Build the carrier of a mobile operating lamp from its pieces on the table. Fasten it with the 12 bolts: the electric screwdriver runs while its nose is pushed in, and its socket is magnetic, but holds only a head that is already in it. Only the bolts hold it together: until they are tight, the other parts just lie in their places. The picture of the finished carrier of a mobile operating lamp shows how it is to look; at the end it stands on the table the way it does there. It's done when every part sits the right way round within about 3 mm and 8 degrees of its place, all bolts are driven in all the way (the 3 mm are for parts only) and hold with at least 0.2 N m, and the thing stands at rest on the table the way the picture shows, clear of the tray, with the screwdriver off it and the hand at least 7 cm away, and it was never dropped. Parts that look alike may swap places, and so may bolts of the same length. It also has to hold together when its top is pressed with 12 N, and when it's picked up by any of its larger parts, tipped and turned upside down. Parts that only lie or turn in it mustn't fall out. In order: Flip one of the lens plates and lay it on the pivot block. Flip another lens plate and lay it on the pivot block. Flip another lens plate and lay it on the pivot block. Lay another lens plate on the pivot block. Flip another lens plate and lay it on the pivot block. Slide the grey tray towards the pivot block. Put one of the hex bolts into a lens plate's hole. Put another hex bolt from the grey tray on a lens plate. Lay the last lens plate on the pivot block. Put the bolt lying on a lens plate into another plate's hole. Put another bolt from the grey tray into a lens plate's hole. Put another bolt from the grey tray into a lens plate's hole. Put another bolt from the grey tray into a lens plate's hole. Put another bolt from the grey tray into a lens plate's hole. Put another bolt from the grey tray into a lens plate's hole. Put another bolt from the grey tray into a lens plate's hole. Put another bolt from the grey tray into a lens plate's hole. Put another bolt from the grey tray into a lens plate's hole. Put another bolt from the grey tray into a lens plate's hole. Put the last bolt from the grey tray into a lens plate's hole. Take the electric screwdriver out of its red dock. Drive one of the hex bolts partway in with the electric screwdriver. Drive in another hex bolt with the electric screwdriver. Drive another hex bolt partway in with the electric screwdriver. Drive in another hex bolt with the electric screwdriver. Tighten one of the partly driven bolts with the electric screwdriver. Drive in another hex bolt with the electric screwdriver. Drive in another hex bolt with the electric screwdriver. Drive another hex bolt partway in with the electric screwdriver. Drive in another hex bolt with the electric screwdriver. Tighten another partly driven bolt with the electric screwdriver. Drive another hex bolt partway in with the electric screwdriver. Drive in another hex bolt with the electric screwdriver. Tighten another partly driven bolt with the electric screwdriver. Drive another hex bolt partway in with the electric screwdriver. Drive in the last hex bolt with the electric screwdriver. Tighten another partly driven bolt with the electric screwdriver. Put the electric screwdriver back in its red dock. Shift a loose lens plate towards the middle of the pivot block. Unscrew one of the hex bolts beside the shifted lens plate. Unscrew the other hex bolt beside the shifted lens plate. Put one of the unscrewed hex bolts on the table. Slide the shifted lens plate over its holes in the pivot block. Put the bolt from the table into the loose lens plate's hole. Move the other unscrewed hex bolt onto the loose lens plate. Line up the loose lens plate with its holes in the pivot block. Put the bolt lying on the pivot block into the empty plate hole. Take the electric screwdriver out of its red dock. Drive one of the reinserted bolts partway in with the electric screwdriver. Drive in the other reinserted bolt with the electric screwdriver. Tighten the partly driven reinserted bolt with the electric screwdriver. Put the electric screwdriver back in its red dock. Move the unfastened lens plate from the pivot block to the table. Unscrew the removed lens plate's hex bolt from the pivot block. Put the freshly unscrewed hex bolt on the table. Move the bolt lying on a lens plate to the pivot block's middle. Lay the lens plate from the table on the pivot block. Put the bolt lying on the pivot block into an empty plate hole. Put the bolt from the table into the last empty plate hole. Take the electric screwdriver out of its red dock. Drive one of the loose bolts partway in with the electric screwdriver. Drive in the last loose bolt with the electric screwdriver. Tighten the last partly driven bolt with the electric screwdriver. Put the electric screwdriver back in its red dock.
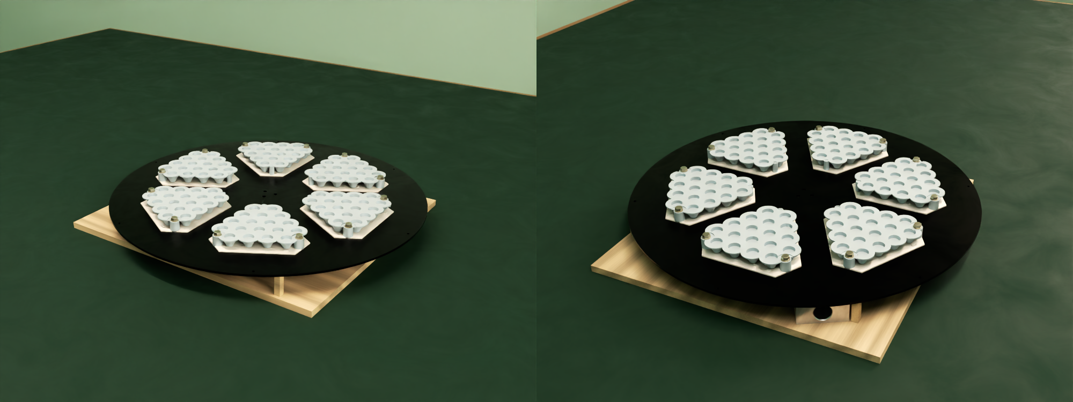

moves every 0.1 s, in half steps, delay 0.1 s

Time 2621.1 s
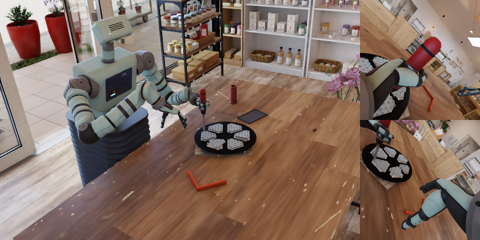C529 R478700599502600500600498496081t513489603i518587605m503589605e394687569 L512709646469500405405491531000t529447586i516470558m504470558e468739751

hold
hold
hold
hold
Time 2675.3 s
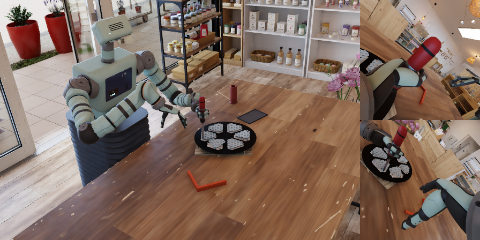C529 R478700599502600500600498496081t513489603i518587605m503589605e394687569 L508711629453500412412491547000t529447587i517470558m505470557e480735742

L497490500
L497486503
L497482503
L496484501
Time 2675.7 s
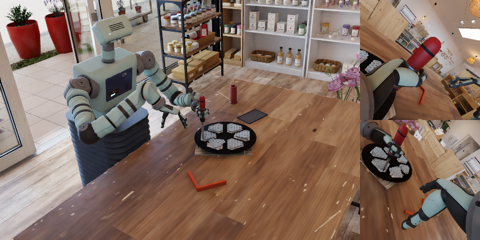C529 R478700598502600500600498496081t513489603i518587605m503589605e394686569 L508709629453500412412491547000t529447587i516470558m505470557e480735741

L497486500m500492491
L499490501
hold
hold
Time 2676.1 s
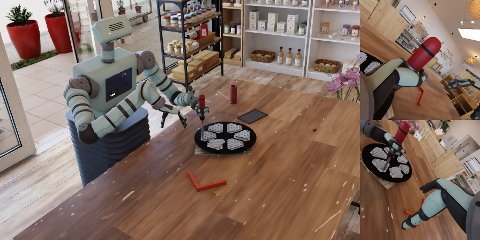C529 R478700598502600500600498495081t513489603i518587605m503589605e394686569 L508707629453500412412491547000t529447587i516470558m504470557e480735741

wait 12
Lm501492491
hold
hold
hold
hold
hold
hold
hold
Li502492488
hold
hold
Lm500491491
hold
hold
hold
hold
Li501492489
hold
hold
hold
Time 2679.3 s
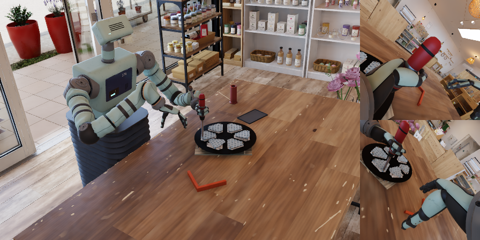C529 R478700599502600500600498495081t513489603i518587605m503589605e394686569 L508707629453500412412491547000t529447587i517470558m505470557e480735741

Lm499491492
hold
hold
Lm500492491
hold
Lm501492491
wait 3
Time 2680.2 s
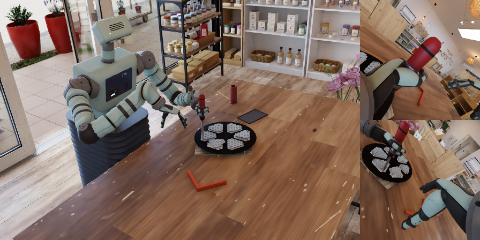C529 R478700599502600500600498496081t513489603i518587605m503589605e394686569 L508707629453500412412491547000t529447587i517470558m505470558e480735741

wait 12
Lm500492490
hold
hold
hold
hold
hold
hold
hold
hold
Li502492489m501492491
hold
hold
hold
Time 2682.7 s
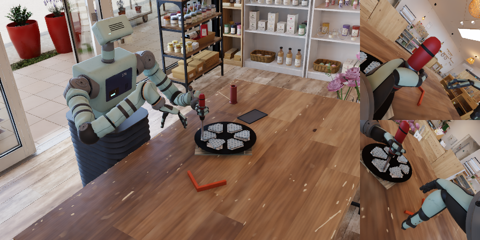C529 R478700599502600500600498495081t513489603i518587605m503589605e394686569 L508707629453500412412491547000t529447587i517470558m505470557e480735741

hold
hold
Li501492489
Lm500492491
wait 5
L499498501
L500500503
L500504503
L500506503
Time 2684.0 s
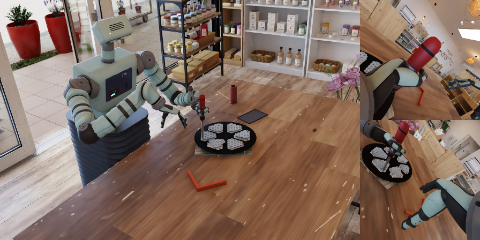C529 R478700599502600500600498495081t513489603i518587605m503589605e394686569 L508708629453500412412491547000t529447587i517470558m505470557e480735742

L500504503
L499504501m500491491
L497504500
L497504500
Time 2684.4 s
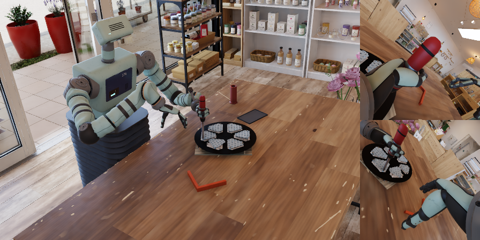C529 R478700599502600500600498495081t513489603i518587605m503589605e394687569 L508710629453500412412491547000t529447587i517470558m505470557e480735742

L499504501500500500500
L499506501
L499506501
L499506501
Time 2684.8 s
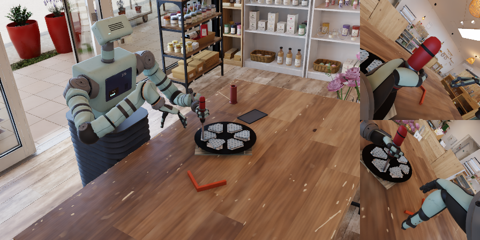C529 R478700599502600500600498495081t513489603i518587605m503589605e394687569 L508711629453500412412492547000t529447587i517470558m505470557e480735742

hold
hold
hold
L499504501m499492491
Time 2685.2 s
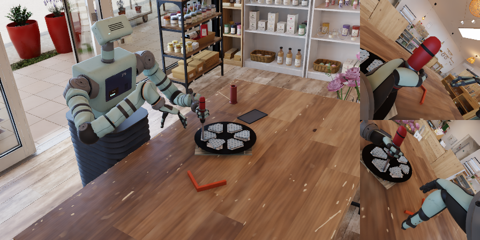C529 R478700599502600500600498495081t513489603i518587605m503589605e394687569 L508711629453500412412491547000t529447587i517470558m505470557e479735742

hold
hold
hold
hold
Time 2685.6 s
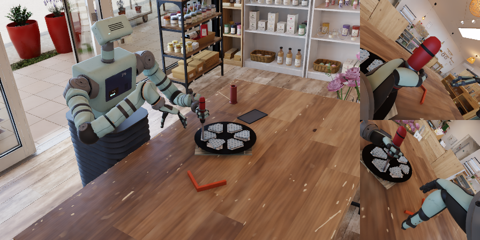C529 R478700599502600500600498495081t513489603i518587605m503589605e394687569 L508712629453500412412491547000t529447587i517470558m504470557e479735743

L499504501m500492491
hold
L499500501
L500496500m501492491
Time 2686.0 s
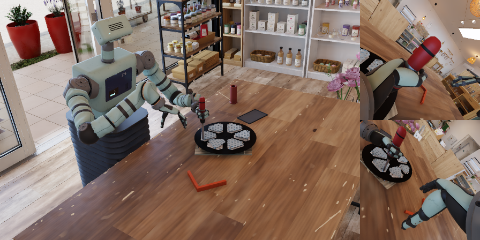C529 R478700599502600500600498495081t513489603i518587605m503589605e394687569 L508712629453500412412491546000t529447587i517470558m504470558e479735742

L500494500
L499492501500500500500
L499488501
L500486503
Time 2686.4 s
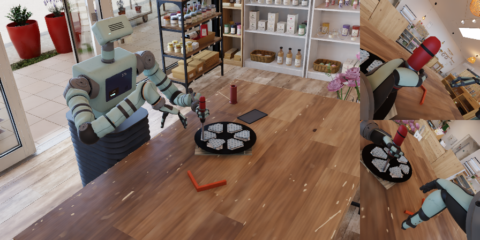C529 R478700598502600500600498496081t513489603i518587605m503589605e394687569 L508711629453501412412491546000t529447587i517470558m505470558e480735742

L500482503
L499482501
L497486500
L497488500
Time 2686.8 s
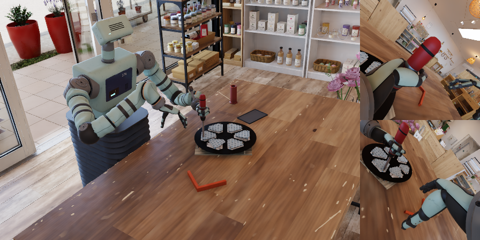C529 R478700599502600500600498496081t513489603i518587605m503589605e394686569 L509708629453500412412491546000t529447587i517470558m505470558e480735741

hold
L499494501
hold
Li501492488
hold
Lm500492490
hold
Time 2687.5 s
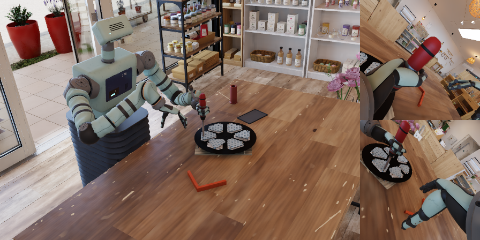C529 R478700599502600500600498496081t513489603i518587605m503589605e394686569 L509707629453500412412491546000t529447587i516470558m505470558e480735741

hold
hold
Lm500492491
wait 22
Li502492489
hold
hold
hold
hold
Li501492489
hold
hold
hold
hold
hold
hold
hold
hold
Lm501491492
hold
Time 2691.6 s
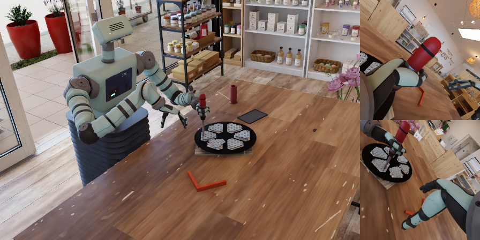C529 R478700599502600500600498496081t513489603i518587605m503589605e394686569 L509707629453500412412491546000t529447587i517470558m505470557e480735741

hold
hold
Lm500492491
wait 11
Lm500492490
hold
hold
hold
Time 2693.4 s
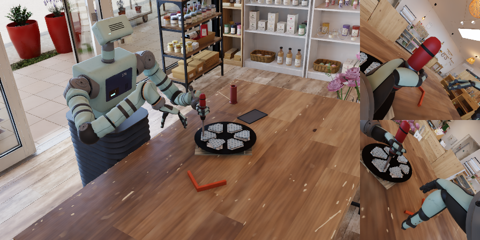C529 R478700599502600500600498495081t513489603i518587605m503589605e394686569 L509707629453500412412491546000t529447587i517470558m504470557e480735741

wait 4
Lm500492491
hold
L499494501
L497490503
L500486514500494500500
L504484533500486500500
L509488552501478499500
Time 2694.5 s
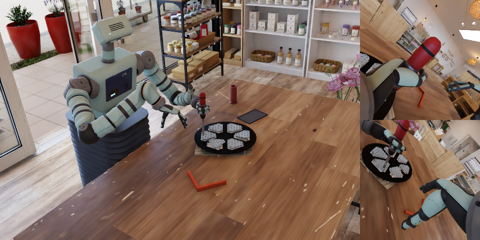C529 R478700598502600500600498496081t513489603i518587605m503589605e394687569 L510705633458500409410491542000t529447587i517470558m504470557e477736742

L513494565501470499500
L514498560500472500500
L509504538500480500500
L504508518500490500500
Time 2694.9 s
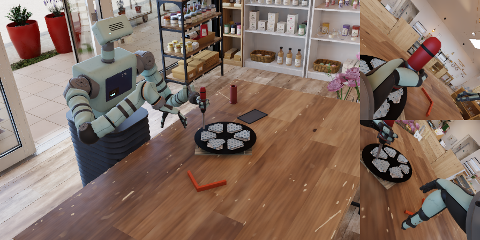C529 R478700599502600500600498495081t513489603i518587605m503589605e394687569 L513706645476500403403491524000t529447587i517470558m504470557e466742746

L501508507500496500500
L500504503m501492491
hold
hold
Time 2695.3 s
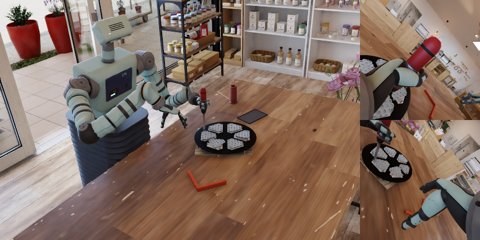C529 R478700599502600500600498496081t513489603i518587605m503589605e394687569 L513707646478500402403491522000t529447587i517470558m505470557e464742746

hold
hold
hold
hold
hold
Lm500492491
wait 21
Lm500492491
hold
hold
hold
hold
hold
hold
hold
hold
hold
hold
hold
hold
hold
hold
hold
hold
hold
Lm500491492
hold
hold
hold
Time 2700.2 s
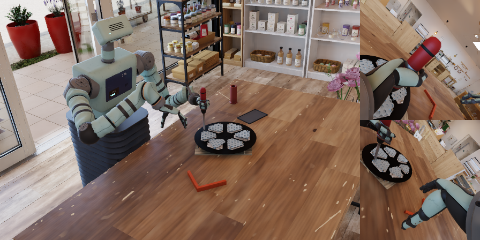C529 R478700599502600500600498495081t513489603i518587605m503589605e394687569 L513707645478500403403491522000t529447587i517470558m504470558e464742746

Lm500492491
hold
hold
hold
hold
hold
Li502492488
hold
hold
hold
hold
Lm501492491
hold
hold
hold
hold
hold
hold
hold
Lm500492491
Li501492488
hold
hold
hold
hold
hold
hold
hold
Li501492489
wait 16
Lm500492490
hold
hold
hold
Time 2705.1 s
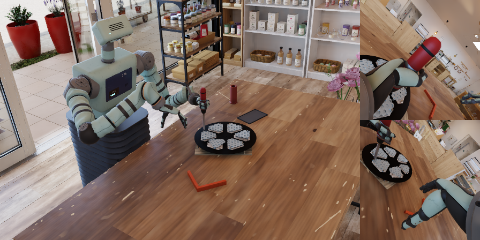C529 R478700599502600500600498495081t513489603i518587605m503589605e394687569 L513707645478500403403491522000t529447587i517470558m504470557e464742746

Li502492489m500492491
hold
hold
hold
hold
hold
hold
hold
Li501492489
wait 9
L499498501
L497502500
L496504501m501491492
L494506503
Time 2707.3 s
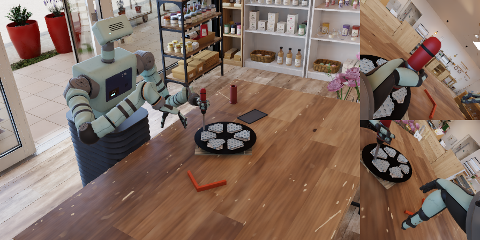C529 R478700599502600500600498496081t513489603i518587605m503589605e394687569 L513708645478500402403491522000t529447587i517470558m504470557e463742747

L496506501
L497504503
L497504503
L496504501m500492491
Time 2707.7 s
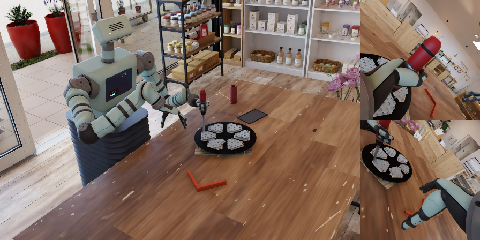C529 R478700599502600500600498495081t513489603i518587605m503589605e394686569 L513710646478500403403491522000t529447587i517470558m505470558e462743747

L499508501500500500500
L500510503499500501500
L500510503
L501508501
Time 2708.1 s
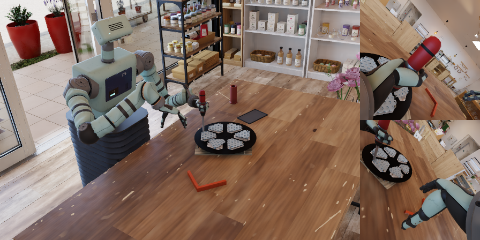C529 R478700599502600500600498495081t513489603i518587605m503589605e394687569 L512711646478500403403491522000t529447587i517470558m505470557e462743748

L501510499
hold
L501498501500500500500
L501498501499500501500
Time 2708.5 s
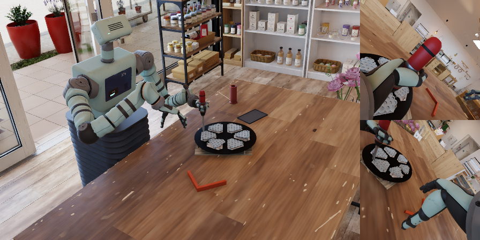C529 R478700599502600500600498495081t513489603i518587605m503589605e394687570 L513711646477503403403492522000t529447587i517470558m505470558e463742748

hold
hold
hold
Lm499492491
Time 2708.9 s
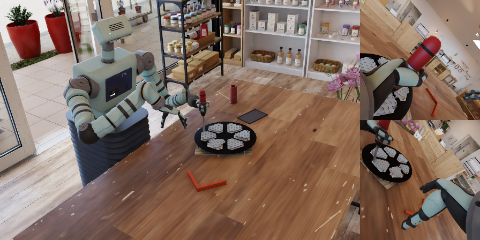C529 R478700599502600500600498496081t513489603i518587605m503589605e394687569 L513711646478501403403492522000t529447587i517470558m505470558e462743748

hold
L501500501497500503500
L501496501
L500492500
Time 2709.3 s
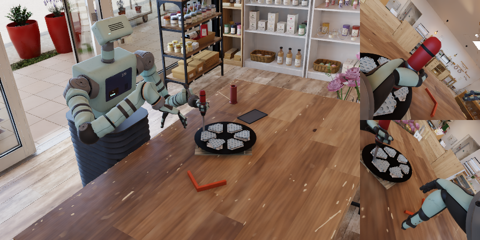C529 R478700599502600500600498495081t513489603i518587605m503589605e394687569 L513710646477500403403491522000t529447587i517470558m504470558e462743748

L500486500
L499482501m501492491
L497484503499500499500
L497488503
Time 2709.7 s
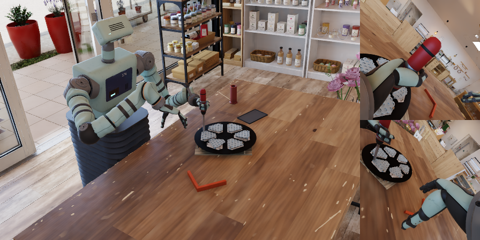C529 R478700599502600500600498496081t513489603i518587605m503589605e394686569 L513708646478499403403491522000t529447587i517470558m505470557e463742747

L499492501
hold
R499498501
L497496500
hold
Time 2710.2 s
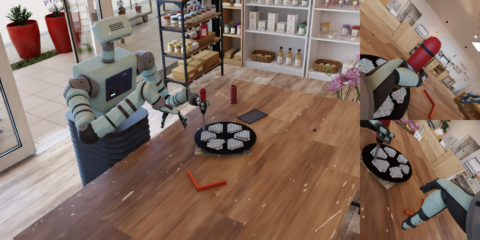C529 R478700599502600500600498495081t513489603i518587605m503589605e394687569 L513708646478499403403491522000t529447587i517470558m505470557e463742747

hold
hold
hold
hold
hold
hold
hold
hold
hold
hold
hold
hold
hold
hold
hold
hold
Lm500492490
hold
hold
hold
hold
Lm500492491
hold
hold
hold
hold
hold
hold
Li502492489
hold
hold
hold
hold
hold
Li501492489
Lm501491491
hold
hold
hold
hold
hold
hold
hold
hold
hold
hold
Lm500491491
hold
hold
hold
hold
hold
hold
hold
hold
Lm500491491
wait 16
L497500503
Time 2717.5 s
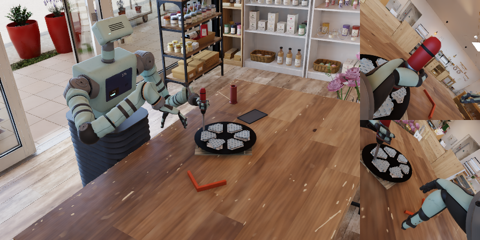C529 R478700599502600500600498495081t513489603i518587605m503589605e394687569 L513708646478499403403491522000t529447587i517470558m505470557e463742747

L499502504
L499502504
L497502503
L499502501m499492491
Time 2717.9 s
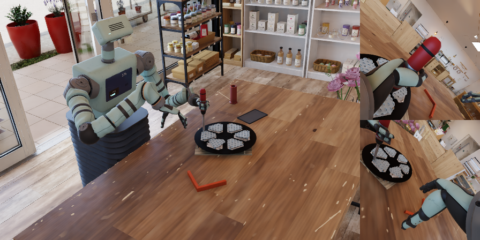C529 R478700599502600500600498496081t513489603i518587605m503589605e394687569 L513709646478499403403491522000t529447587i517470558m505470557e462743748

L499500501
L497500500
L497500500
L499496501
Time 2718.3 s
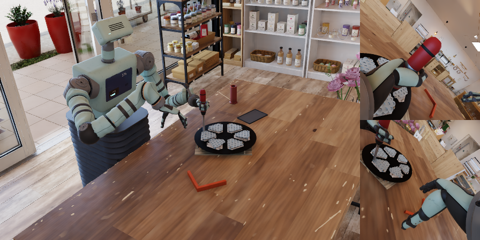C529 R478700599502600500600498495081t513489603i518587605m503589605e394687569 L513710646477499403403491523000t529447587i517470558m504470557e462743748

Lm501492491
hold
hold
hold
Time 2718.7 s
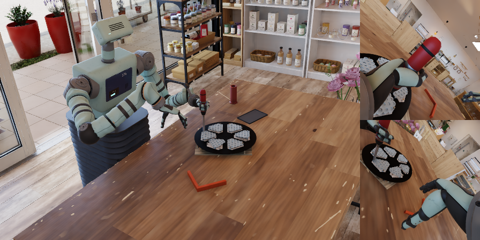C529 R478700599502600500600498496081t513489603i518587605m503589605e394687569 L513710646478499403403491522000t529447587i517470558m505470557e462743748

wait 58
Lm501491492
hold
hold
hold
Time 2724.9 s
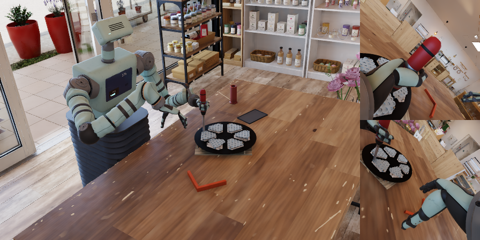C529 R478700599502600500600498496081t513489603i518587605m503589605e394687569 L513710646478499403403491523000t529447587i517470558m505470558e462743748

Lm500492491
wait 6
L497498503
L497500503
L499502501500500500500
L500506503
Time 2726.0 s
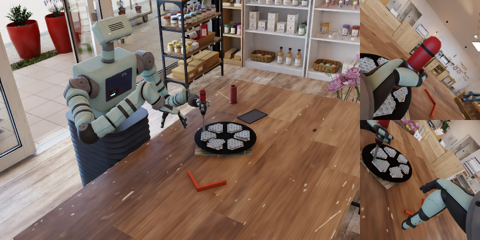C529 R478700599502600500600498496081t513489603i518587605m503589605e394687569 L513710646477499403403491523000t529447587i517470558m505470558e462742748

L500508503499500501500
L499508501
L499508501
hold
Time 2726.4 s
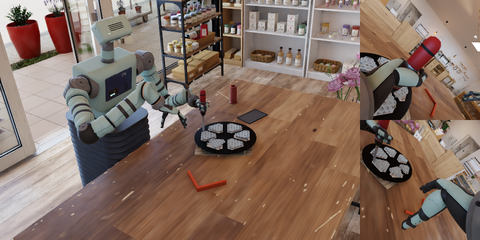C529 R478700599502600500600498495081t513489603i518587605m503589605e394687569 L513711646477499403403491523000t529447587i517470558m505470557e462742749

hold
L500506497
Lm499492490
hold
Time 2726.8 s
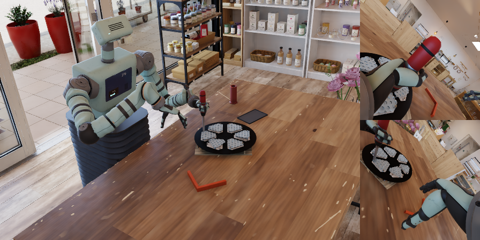C529 R478700598502600500600498495081t513489603i518587605m503589605e394687569 L513711646477499403403491523000t529447587i517470558m505470558e462743749

hold
hold
hold
hold
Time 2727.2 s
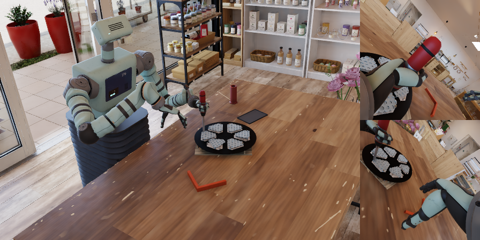C529 R478700599502600500600498495081t513489603i518587605m503589605e394687569 L513711646477499403403491523000t529447587i517470558m504470557e462743749

L499498501
L499494501499500501500i501492488m501492490
L500492500
L501490501
